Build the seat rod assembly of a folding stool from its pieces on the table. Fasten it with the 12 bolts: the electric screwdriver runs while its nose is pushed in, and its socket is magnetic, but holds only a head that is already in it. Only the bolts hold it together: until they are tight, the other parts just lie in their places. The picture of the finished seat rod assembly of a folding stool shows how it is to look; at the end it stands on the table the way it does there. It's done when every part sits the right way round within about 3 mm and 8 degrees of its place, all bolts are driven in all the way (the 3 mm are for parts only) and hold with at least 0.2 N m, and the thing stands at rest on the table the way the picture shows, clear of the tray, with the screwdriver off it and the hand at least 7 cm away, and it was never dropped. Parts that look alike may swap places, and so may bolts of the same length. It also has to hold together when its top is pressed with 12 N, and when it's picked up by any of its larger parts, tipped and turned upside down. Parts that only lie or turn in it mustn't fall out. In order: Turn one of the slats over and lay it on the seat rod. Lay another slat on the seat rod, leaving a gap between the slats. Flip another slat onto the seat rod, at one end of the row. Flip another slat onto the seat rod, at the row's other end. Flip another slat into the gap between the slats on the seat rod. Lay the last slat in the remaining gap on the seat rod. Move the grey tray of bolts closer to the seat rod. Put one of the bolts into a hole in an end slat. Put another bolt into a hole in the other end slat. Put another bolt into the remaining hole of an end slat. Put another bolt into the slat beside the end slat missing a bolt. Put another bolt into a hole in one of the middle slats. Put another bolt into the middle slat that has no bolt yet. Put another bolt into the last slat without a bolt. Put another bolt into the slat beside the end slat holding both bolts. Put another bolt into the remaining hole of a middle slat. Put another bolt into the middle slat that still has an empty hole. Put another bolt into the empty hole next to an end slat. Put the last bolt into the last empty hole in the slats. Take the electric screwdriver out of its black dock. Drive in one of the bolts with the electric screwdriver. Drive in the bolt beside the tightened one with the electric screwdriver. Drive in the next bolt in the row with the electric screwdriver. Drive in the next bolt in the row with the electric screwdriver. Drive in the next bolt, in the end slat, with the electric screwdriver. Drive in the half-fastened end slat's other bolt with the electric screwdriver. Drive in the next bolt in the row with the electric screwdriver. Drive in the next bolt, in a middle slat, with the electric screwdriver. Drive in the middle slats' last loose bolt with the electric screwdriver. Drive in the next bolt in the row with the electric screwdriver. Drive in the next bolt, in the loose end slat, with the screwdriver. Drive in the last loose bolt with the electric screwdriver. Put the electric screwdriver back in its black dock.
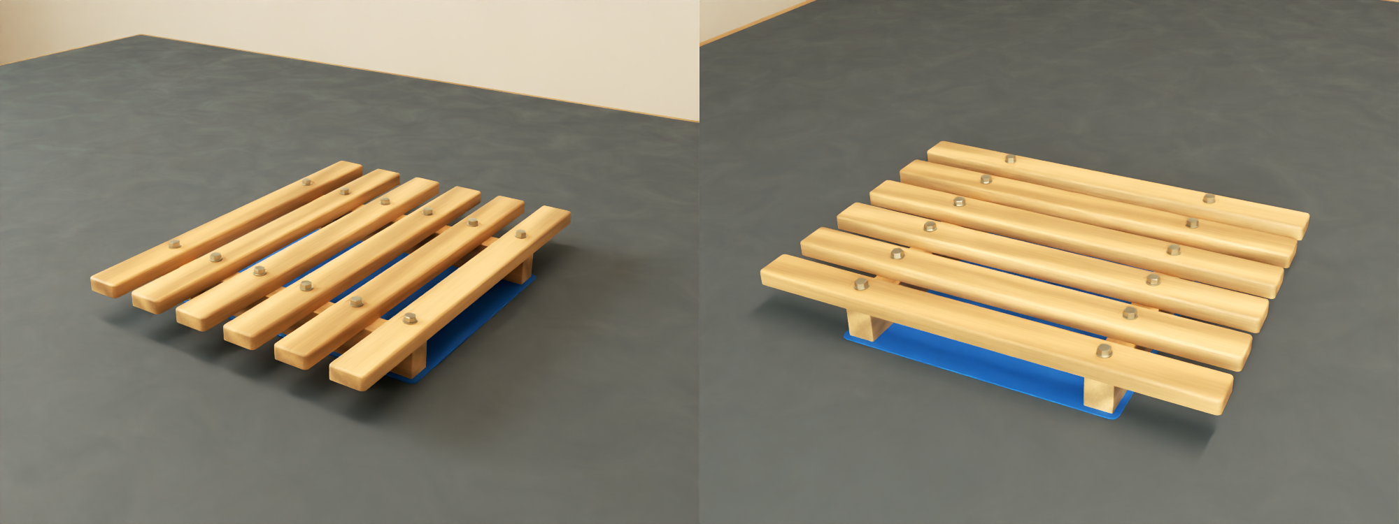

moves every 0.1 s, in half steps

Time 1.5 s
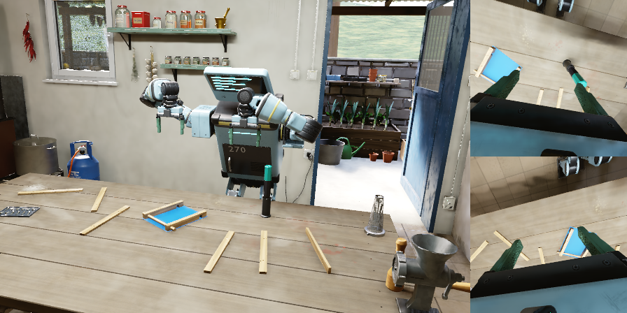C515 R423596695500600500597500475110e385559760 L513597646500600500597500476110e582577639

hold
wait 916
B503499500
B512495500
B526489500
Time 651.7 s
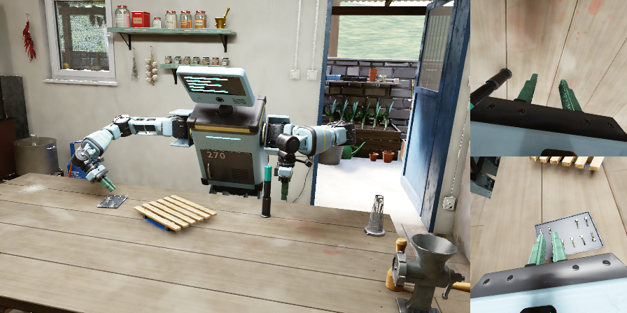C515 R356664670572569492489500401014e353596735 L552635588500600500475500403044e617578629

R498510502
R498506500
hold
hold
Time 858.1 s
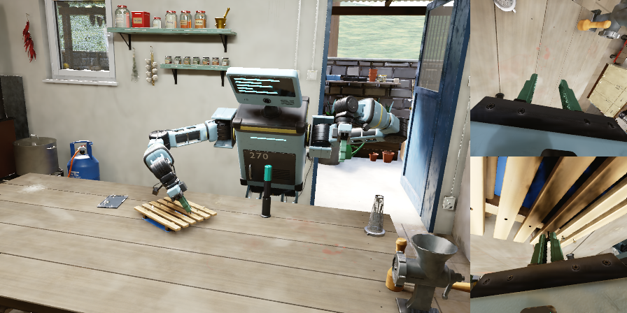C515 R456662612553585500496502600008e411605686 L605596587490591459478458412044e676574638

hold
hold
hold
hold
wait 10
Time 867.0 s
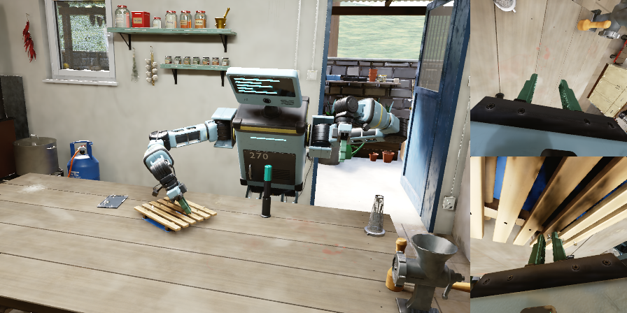C515 R456664612552585500496502600014e411605686 L605596587490591459478458412044e676574638

R500496500
R498490502
R496486503
R491482507501500504500
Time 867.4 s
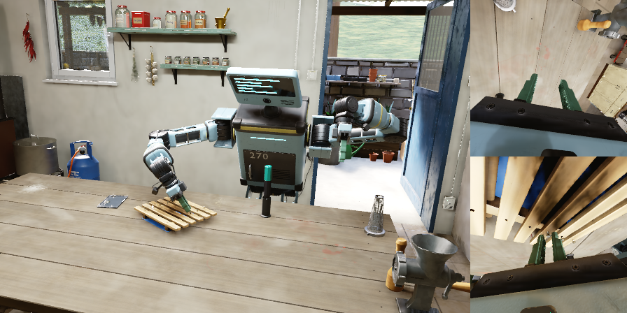C515 R455662612552585500496502600014e411605686 L605596587490591459478458412044e676574638

R482480513501500508500
R467480521500500514500
R454482529501500520500
R441486539502502526500e486472539
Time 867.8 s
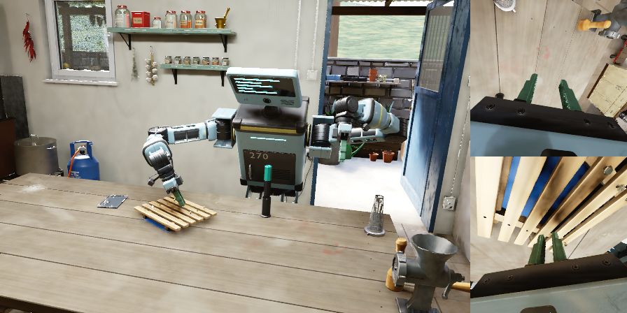C515 R447658618541591501496501600014e408601691 L605596587490591459478458412044e676574638

R430490545500502530500
R424492550499502533500
R423494554501502534500
R421494554501502536500
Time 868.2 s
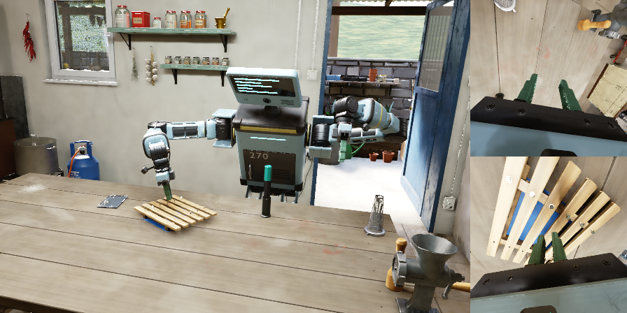C515 R430656629516599500498500600014e405596703 L605596587490591459478458412044e676574639

R421498554501502536500
R419502555501502536500
R415504555501502536500
R417506557501502536500
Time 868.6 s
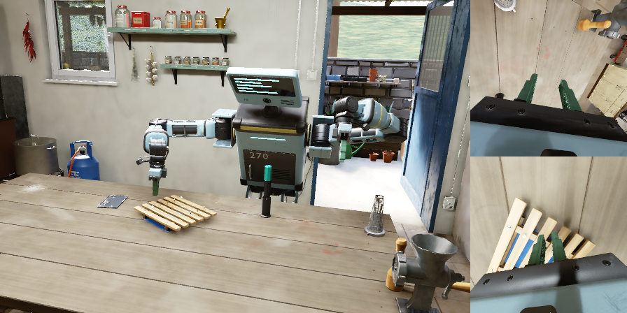C515 R411656641489599501499499600014e404595715 L605596587490591459478458412044e676574639

R417504555499502536500
R419502555499502536500
R419500555501502536500
R419502553501502536500
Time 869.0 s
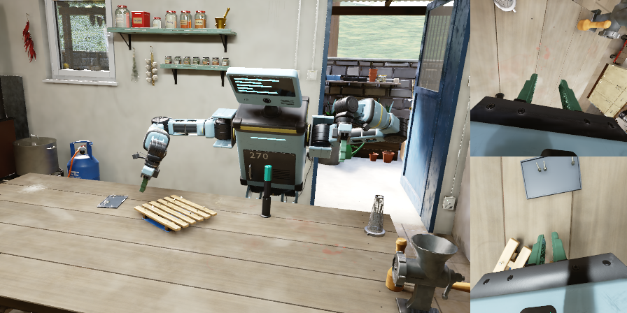C515 R393657654462592501501499600014e405594727 L605596587490591459478458412044e676574639

R419504553501502536500
R419506553501502536500
R419506555499502536500e510502543
R425512552499502535500
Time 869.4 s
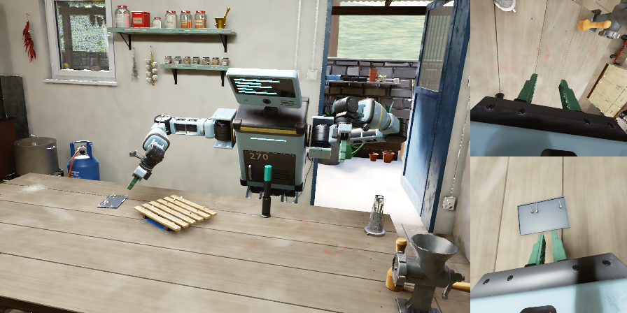C515 R375658666438579502503499600014e407594737 L605596587490591460478458412044e676575638

R432518547501502532500
R445518537500502526500
R460520528501502520500
R473520520500500514500
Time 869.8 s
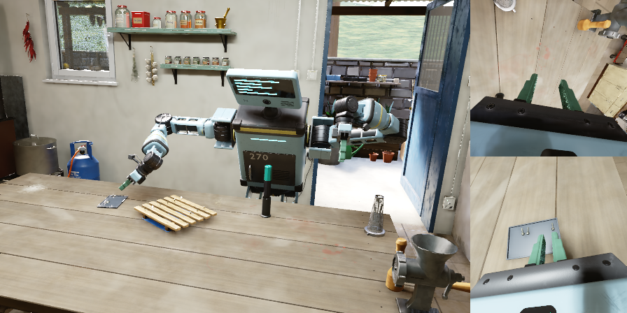C515 R364662673425566503504500600014e408593741 L605596587490591459478458412044e676575638

R486520512499500508500
R493516505
R498512500
R500506500
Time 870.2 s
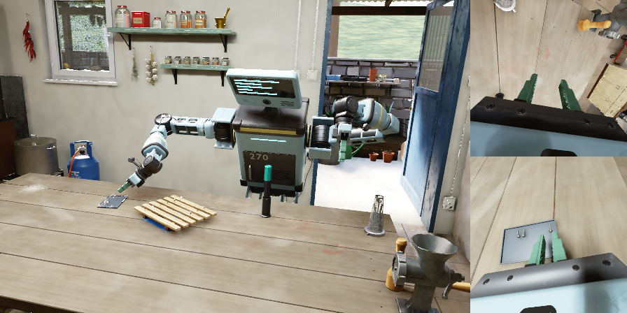C515 R363666674423564503504500600014e408594740 L605596587490591459478458412044e676575638

hold
hold
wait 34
R498502500500502500503
R488508502500510500500
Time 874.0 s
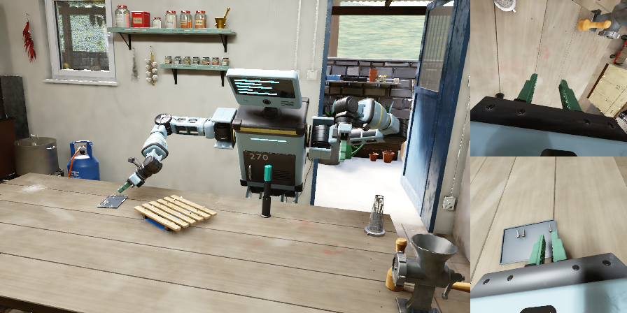C515 R363666674423564503505500600015e407594740 L605596587490591459478458412044e676575638

R478514503500520500497
R470518504500528500500
R468518505500530500500
R476518504500522500500
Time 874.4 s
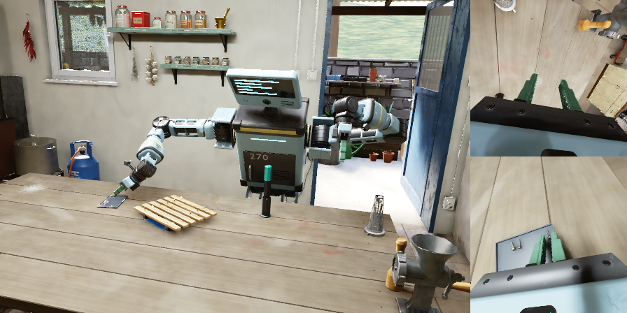C515 R357669675425564518523500597012e406597732 L605596587490591459478458412044e676575638

R484516502500512500500
R490510499
R495508497
R499504494
